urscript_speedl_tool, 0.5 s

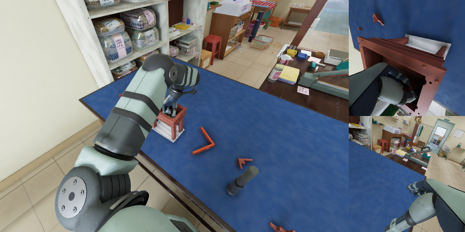R 686 360 -37, -39 87 32, 64 0 77, 81, tips 13 -10 103, 18 89 104, 3 89 105, -11 90 102. L -19 523 459, 3 68 -73, 66 -56 -50, 8, tips 12 -25 105, 13 -53 106, 6 -36 62, -8 -34 55. Base. Head 39 48. Camera 1443, 0 74 67, 100 0 0

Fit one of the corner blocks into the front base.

speedl(in_tool([0.000, 0.000, 0.000, 0.00, 0.00, 0.00]), a=5) # right
rq_move(0) # right
set_thumb([0.000, 0.000, 0.000]) # right
set_index([0.000, 0.000, 0.000]) # right
set_middle([0.000, 0.000, 0.000]) # right
set_ring([0.000, 0.000, 0.000]) # right
speedl(in_tool([0.005, 0.001, 0.017, 0.00, 0.00, 0.00]), a=5) # left
rq_move(241) # left
set_thumb([0.000, 0.000, 0.000]) # left
set_index([0.000, 0.000, 0.000]) # left
set_middle([0.000, 0.000, 0.000]) # left
set_ring([0.000, 0.000, 0.000]) # left
set_base([0.000, 0.000, 0.000])
set_head([0.00, 0.00])
